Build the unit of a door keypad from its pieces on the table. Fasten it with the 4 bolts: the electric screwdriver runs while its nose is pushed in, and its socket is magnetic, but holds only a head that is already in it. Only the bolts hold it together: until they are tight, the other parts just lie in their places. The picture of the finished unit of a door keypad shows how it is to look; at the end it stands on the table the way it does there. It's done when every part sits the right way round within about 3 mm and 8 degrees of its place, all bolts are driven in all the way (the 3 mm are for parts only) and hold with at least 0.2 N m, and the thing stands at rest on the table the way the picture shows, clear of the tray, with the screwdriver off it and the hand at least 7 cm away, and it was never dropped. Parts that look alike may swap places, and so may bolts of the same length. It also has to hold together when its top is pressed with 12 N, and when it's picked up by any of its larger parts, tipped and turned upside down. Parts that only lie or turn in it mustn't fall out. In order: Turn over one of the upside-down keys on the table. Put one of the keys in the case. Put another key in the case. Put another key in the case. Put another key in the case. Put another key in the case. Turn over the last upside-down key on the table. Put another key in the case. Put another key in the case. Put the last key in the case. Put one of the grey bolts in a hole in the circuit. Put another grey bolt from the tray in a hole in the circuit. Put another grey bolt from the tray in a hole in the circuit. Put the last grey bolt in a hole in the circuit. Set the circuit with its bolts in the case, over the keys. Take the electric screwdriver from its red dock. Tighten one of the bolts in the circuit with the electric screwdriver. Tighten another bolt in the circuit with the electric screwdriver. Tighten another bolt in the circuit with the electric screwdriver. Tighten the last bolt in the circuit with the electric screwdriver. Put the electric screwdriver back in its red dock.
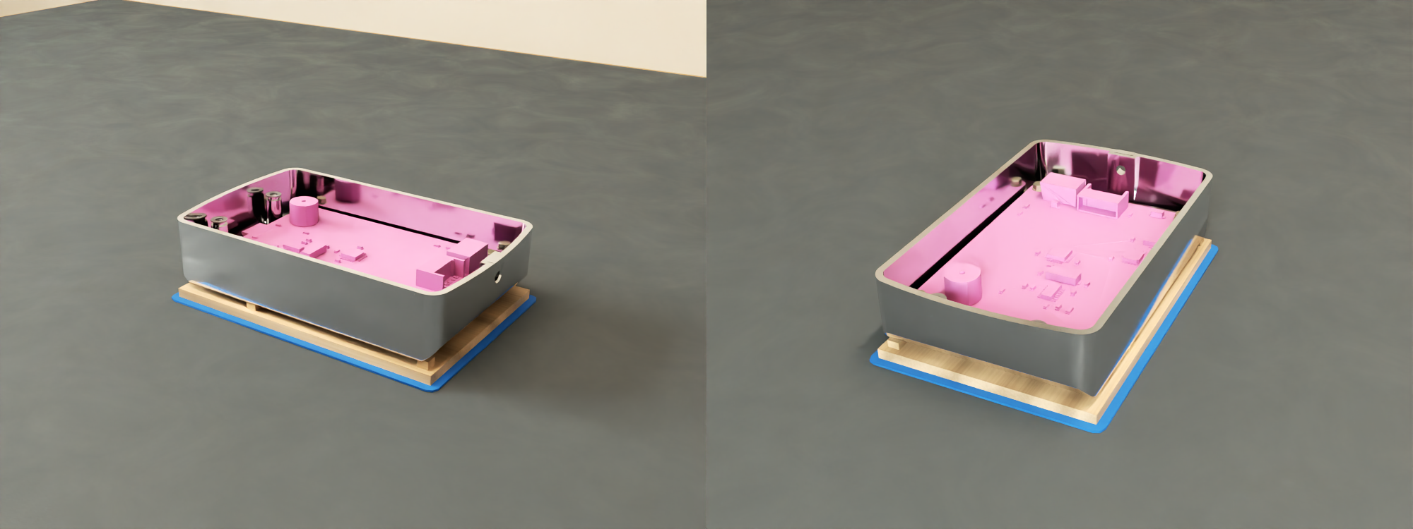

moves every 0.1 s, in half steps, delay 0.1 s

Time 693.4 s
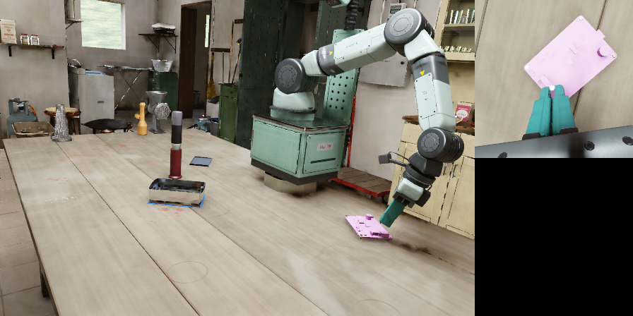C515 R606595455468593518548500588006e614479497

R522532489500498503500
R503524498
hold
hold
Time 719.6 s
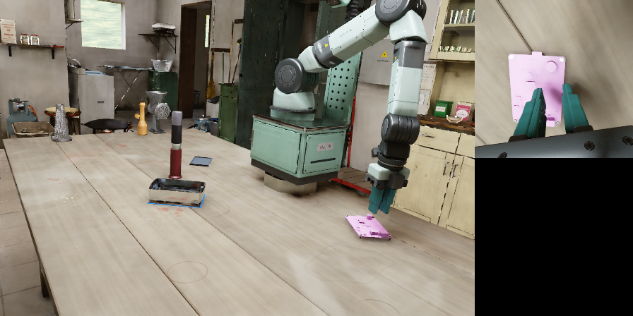C515 R603594476499600504599500514025e603459501

R494520522492526499500
R498516511497514500500
R501508504500504500504
hold
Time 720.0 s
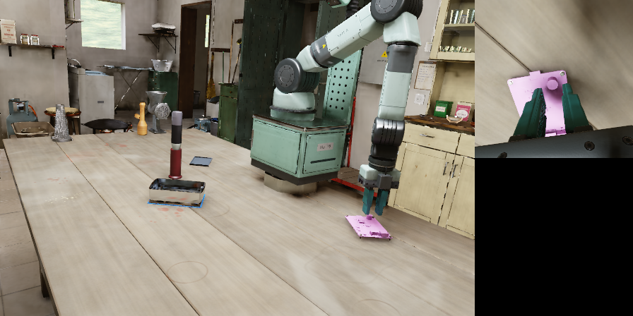C515 R602597479500600500600500501025e600459499

hold
hold
R500500500500500500497
hold
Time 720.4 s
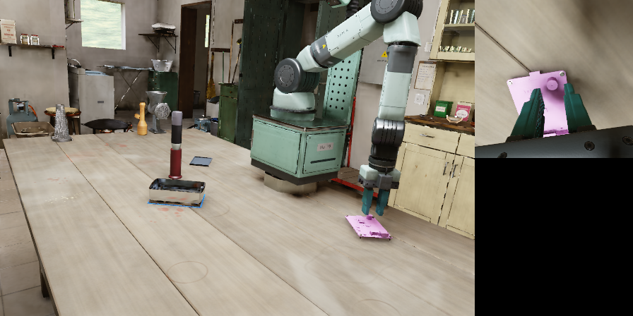C515 R602597479500600500600500501029e600459499

hold
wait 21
R500508500
R500516500
R500518500
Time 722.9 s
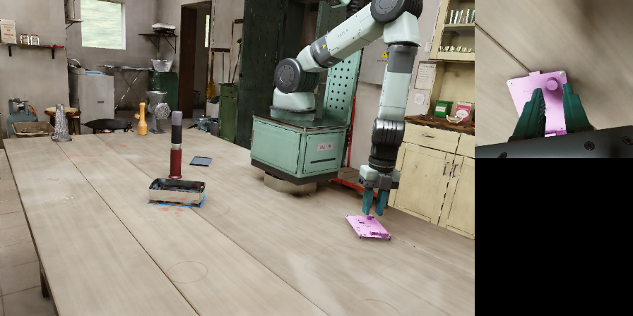C515 R602598479500600500600500501026e600461497

R500516500
R499510498
hold
hold
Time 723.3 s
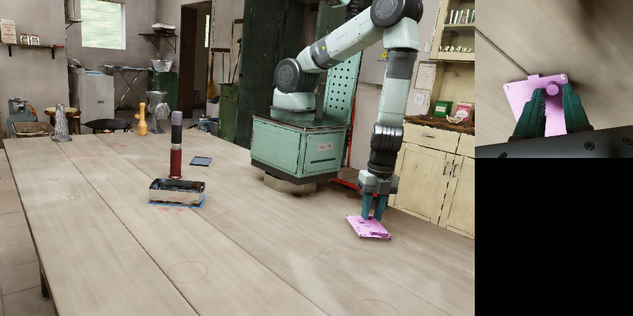C515 R602601479500600500600500501026e599462495

R501500502499500498474
hold
hold
hold
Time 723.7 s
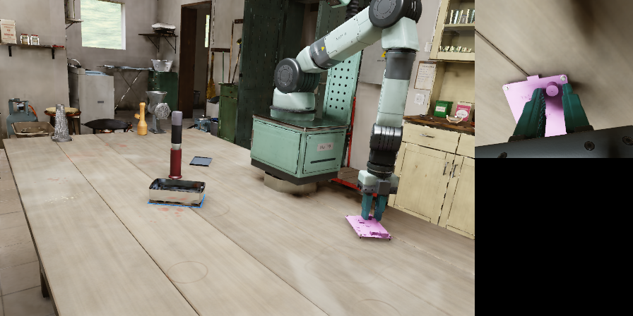C515 R602601479501600500600499501015e598462494

hold
hold
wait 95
R500496500
R500486500
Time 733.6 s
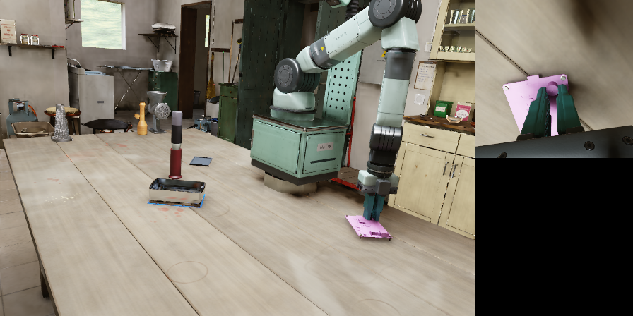C515 R602601479501600500600499501014e598462495

R493472500500502500500
R472454503500510500500e496460532
R449442507501518502500
R428446510501524502500
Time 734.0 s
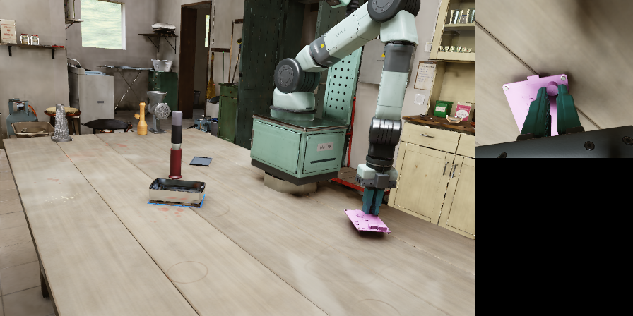C515 R598594480501600500600499496014e597454500

R412454511500530500500
R406460513500532500500
R403460513500532500500
R403464513500534500500
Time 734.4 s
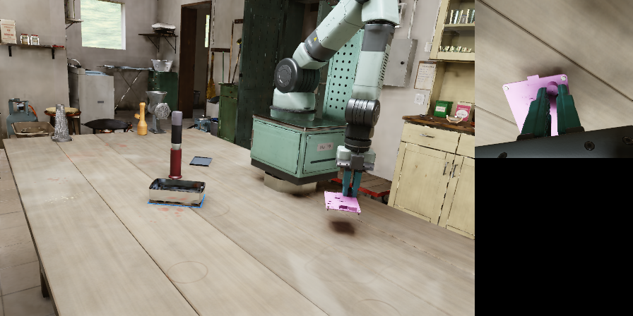C515 R579584482501600500597499474014e580444500

R403470513501536502500
R399476514500538503500
R401484512498538501500
R396488513500540500500
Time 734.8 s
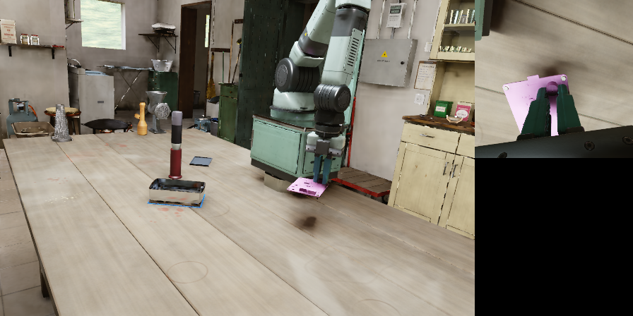C515 R559577485500600499586499450014e564438501

R398490512500542500500
R399494511500542500500
R398498512500542500500
R394502510501542502500
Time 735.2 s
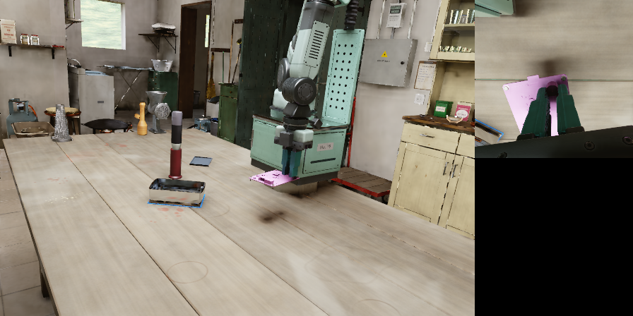C515 R534576488501600499564499423014e548438501

R394504507500540503500
R394506507498538501500
R394508510500538500500
R397510510500536500500
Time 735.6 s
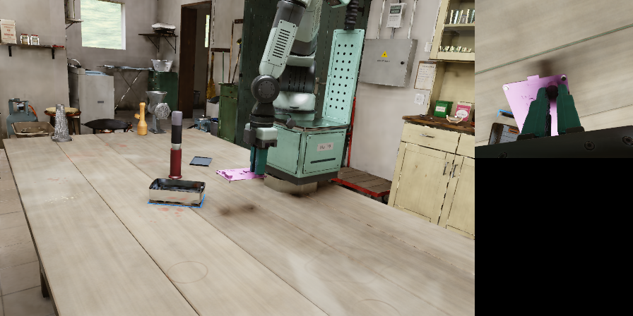C515 R514577490500600498542498409014e537441499

R397514510501534502500
R399514511500532503500
R398516512498530501500e450536482
R397518515498530501500
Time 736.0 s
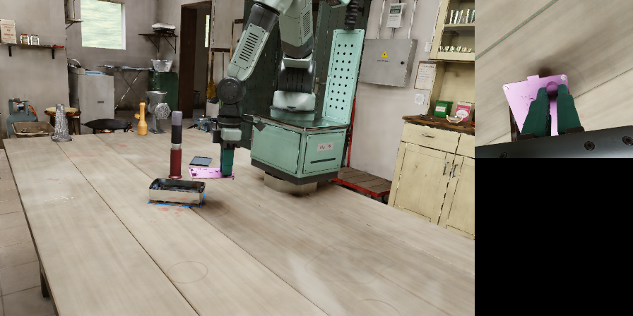C515 R492580492499600499518499402014e526448495

R406524513500528500500
R425538512500524500500
R447548509501516502500
R474542504500508503500
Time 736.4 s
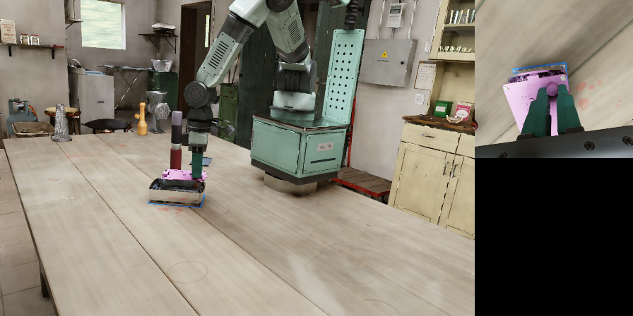C515 R474586495500600499499499400014e514459491

R490530500
R497516500
hold
hold
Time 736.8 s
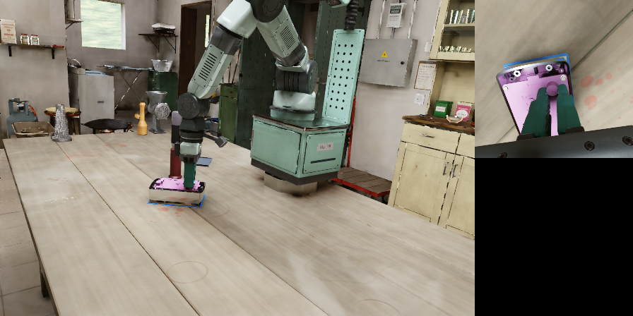C515 R471592495499600498497498400014e511461491

hold
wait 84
R501500502
hold
R501504502
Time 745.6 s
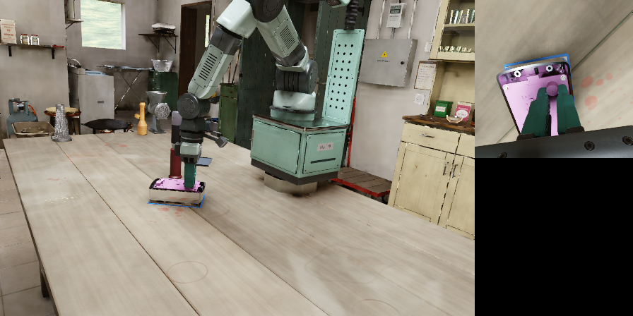C515 R472592495499600499497498400014e511461491

R501510502
R500514500
R500516500
R500514500
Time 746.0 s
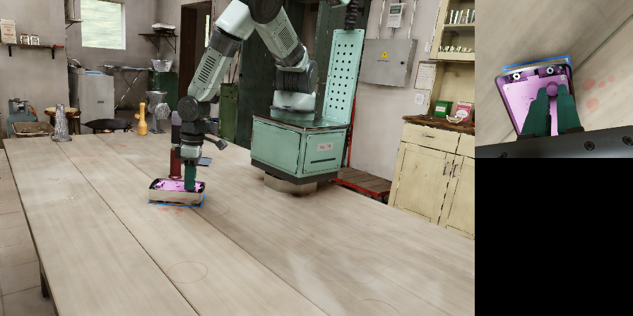C515 R472595496499600499497499400014e509463491

R502510499
hold
hold
R500500500
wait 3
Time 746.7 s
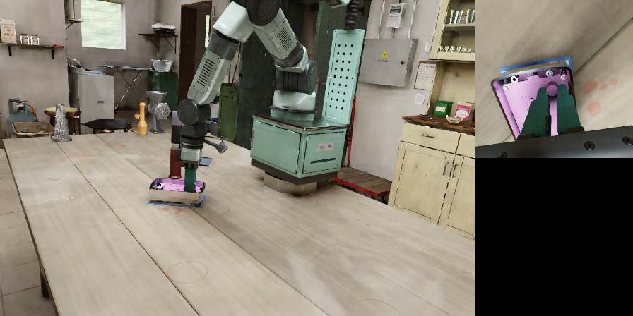C515 R472596495499600499497498400014e508464491

hold
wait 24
R498500501497500500500
hold
R498504501
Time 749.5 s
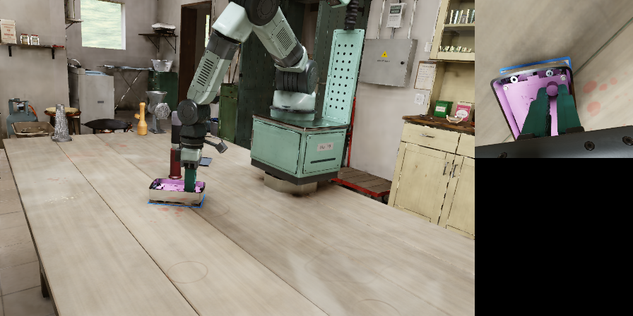C515 R472596495499600497497497400014e507464492

R500506500
R500506500
hold
hold
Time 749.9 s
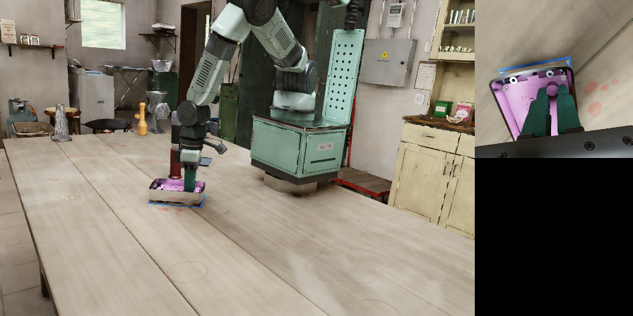C515 R472597495499600497497497400014e506464492

hold
hold
hold
hold
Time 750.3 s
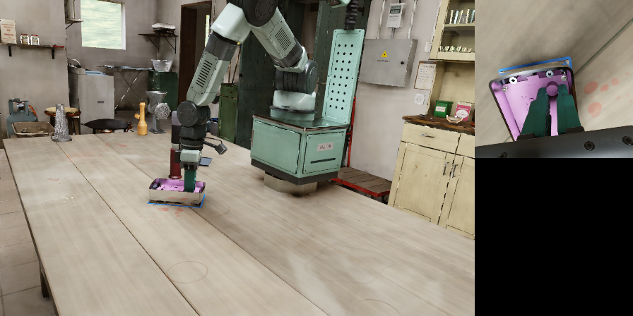C515 R472597495499600497497497400014e506464492

hold
hold
hold
hold
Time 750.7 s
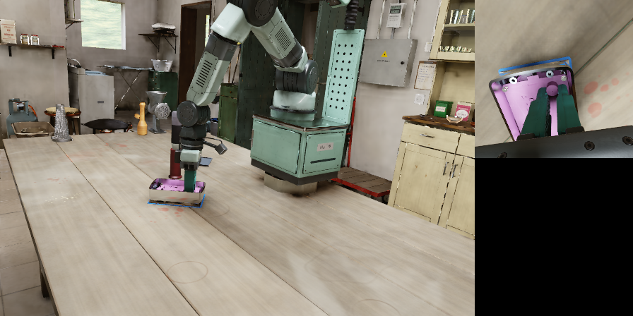C515 R472597495499600497497497400014e506464492

hold
hold
hold
hold
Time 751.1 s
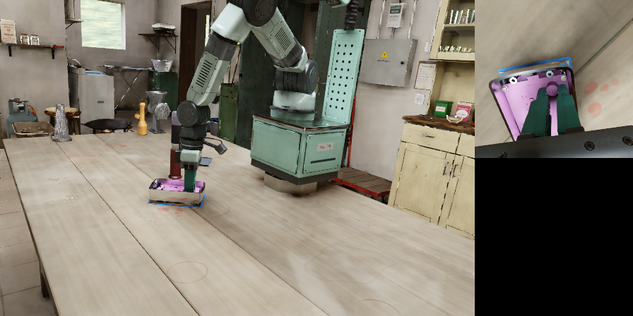C515 R472597495499600497497497400014e506464492

hold
hold
hold
hold
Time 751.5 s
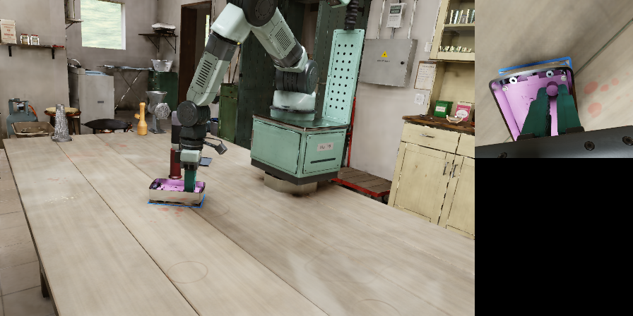C515 R472597495499600497497497400014e506464492

hold
hold
hold
hold
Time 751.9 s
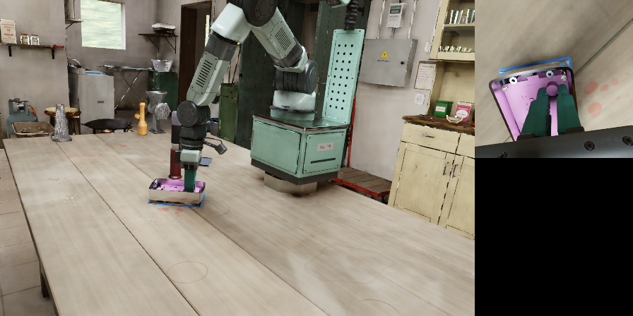C515 R472597495499600497497497400014e506464492

hold
hold
hold
hold
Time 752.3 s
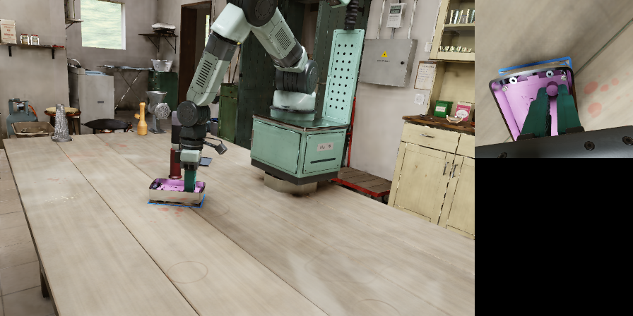C515 R472597495499600497497497400014e506464492

hold
hold
hold
hold
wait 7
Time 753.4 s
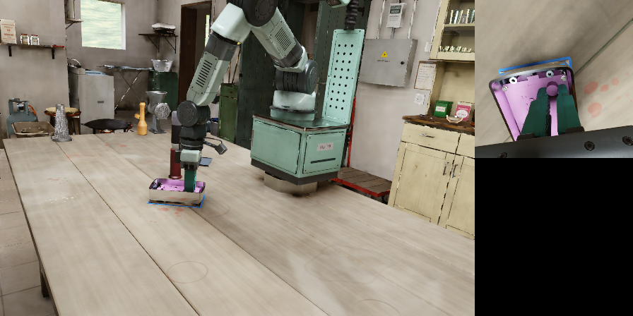C515 R472597495499600497497497400014e506464492

hold
hold
hold
hold
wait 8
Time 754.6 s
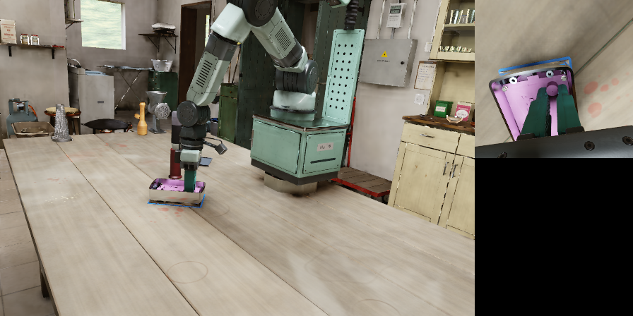C515 R472597495499600497497497400014e506464492

hold
hold
hold
hold
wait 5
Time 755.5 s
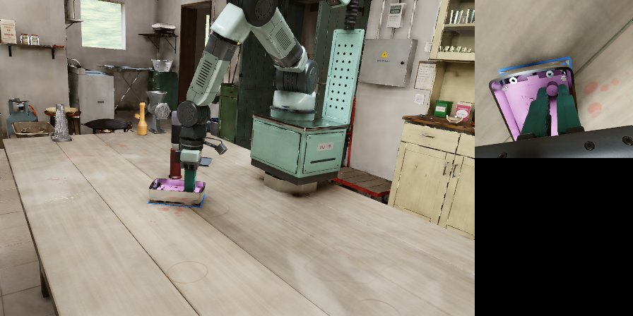C515 R472597495499600497497497400014e506464492

hold
hold
hold
hold
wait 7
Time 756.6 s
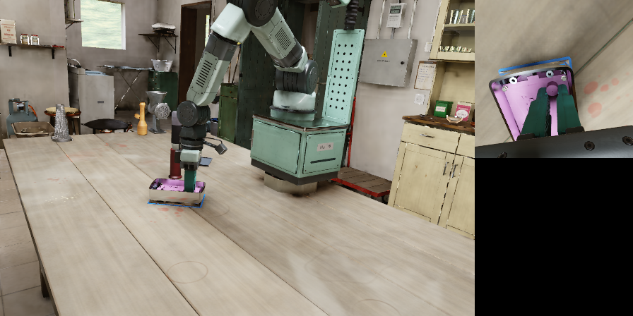C515 R472597495499600497497497400014e506464492

hold
hold
hold
hold
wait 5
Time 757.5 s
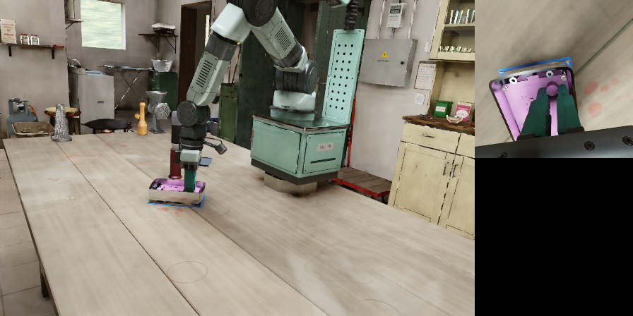C515 R472597495499600497497497400014e506464492

hold
hold
hold
hold
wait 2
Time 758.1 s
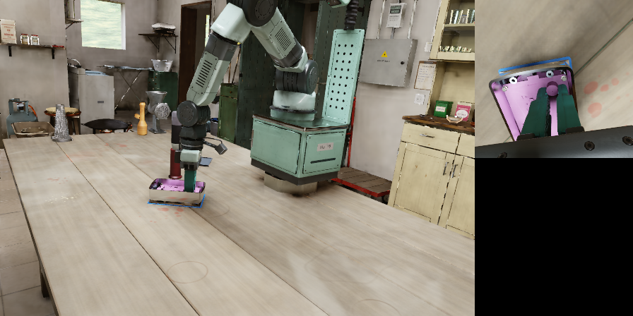C515 R472597495499600497497497400014e506464492

hold
hold
hold
hold
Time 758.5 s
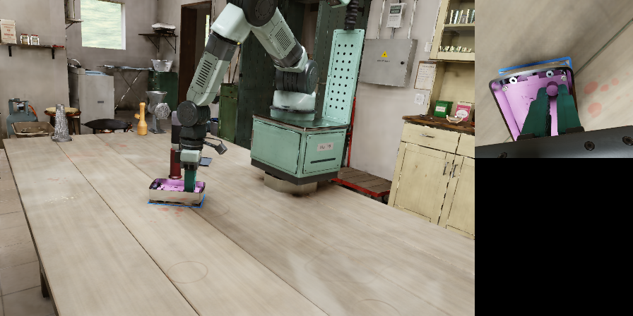C515 R472597495499600497497497400014e506464492

hold
hold
hold
hold
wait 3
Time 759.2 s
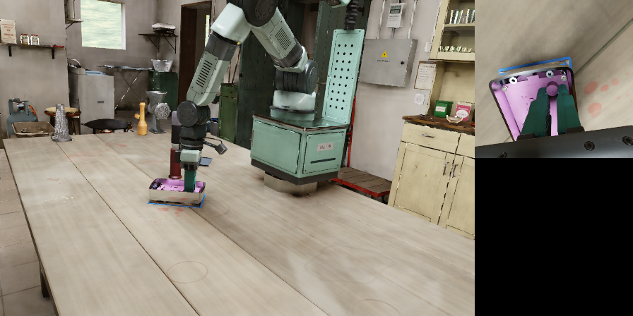C515 R472597495499600497497497400014e506464492

hold
hold
hold
hold
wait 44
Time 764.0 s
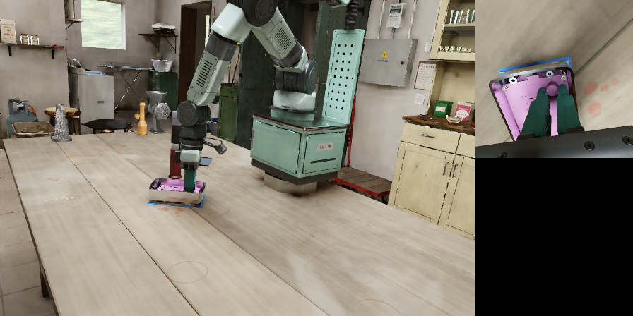C515 R472597495499600497497497400014e506464492

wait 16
R499502498503500500500
R497504500
hold
R498502501
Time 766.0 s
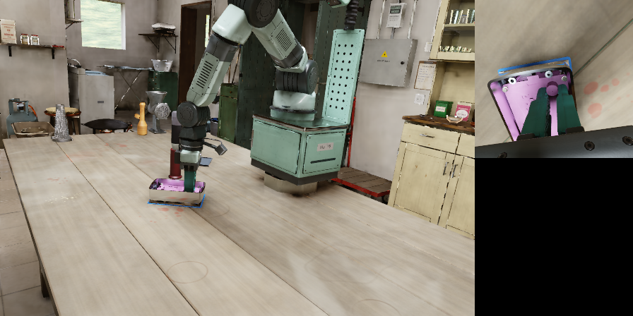C515 R472598495499600499497499400014e507465491

hold
hold
hold
hold
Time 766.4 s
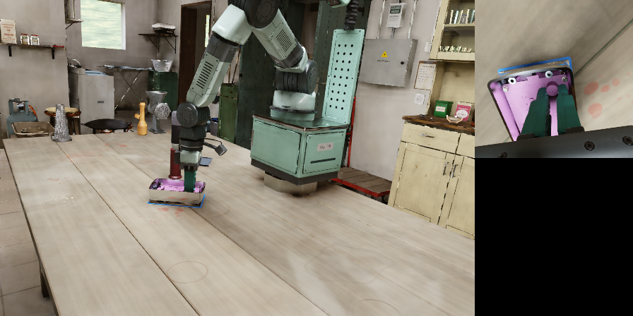C515 R472598495499600499497499400014e507465491

hold
hold
hold
hold
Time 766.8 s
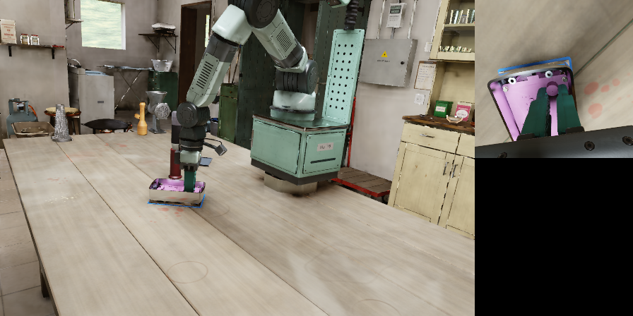C515 R472598495499600499497499400014e507465491

hold
hold
hold
hold
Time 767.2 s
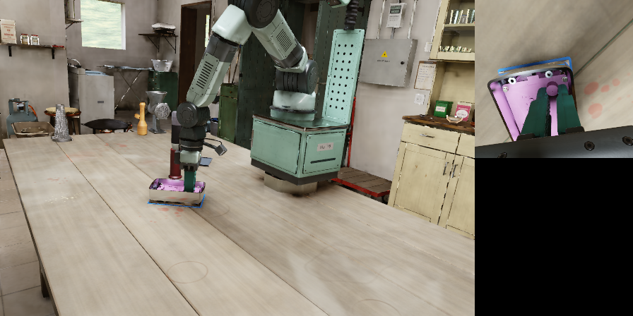C515 R472598495499600499497499400014e507465491

hold
hold
hold
hold
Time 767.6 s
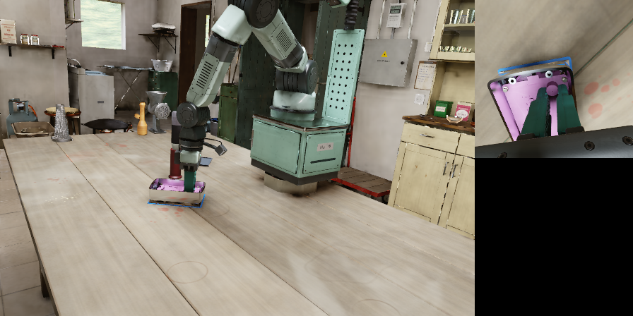C515 R472598495499600499497499400014e507465491

hold
hold
hold
hold
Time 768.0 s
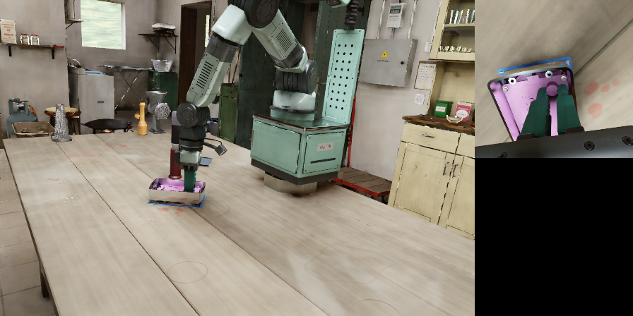C515 R472598495499600499497499400014e507465491

hold
hold
hold
hold
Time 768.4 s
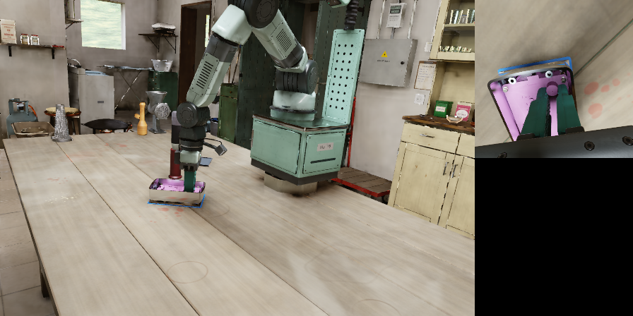C515 R472598495499600499497499400014e507465491

hold
hold
hold
hold
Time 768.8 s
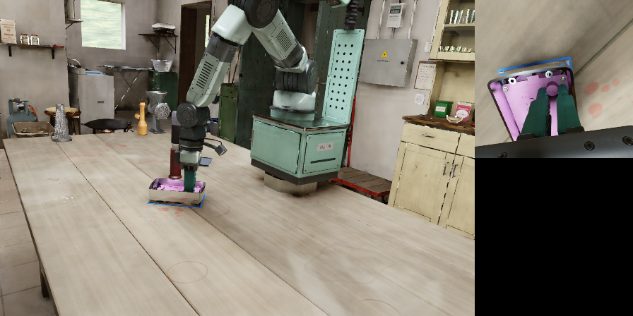C515 R472598495499600499497499400014e507465491

hold
hold
hold
hold
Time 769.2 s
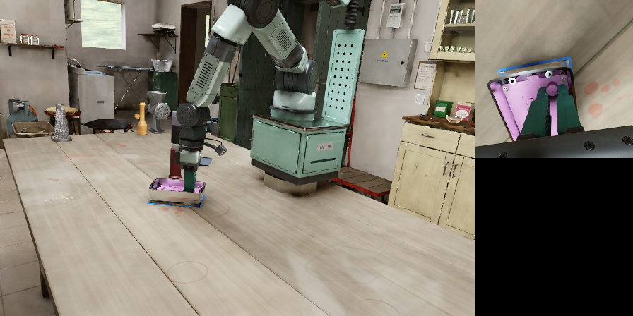C515 R472598495499600499497499400014e507465491

hold
hold
hold
hold
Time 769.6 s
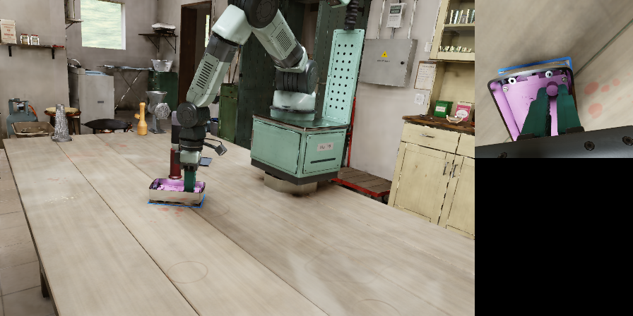C515 R472598495499600499497499400014e507465491

hold
hold
hold
hold
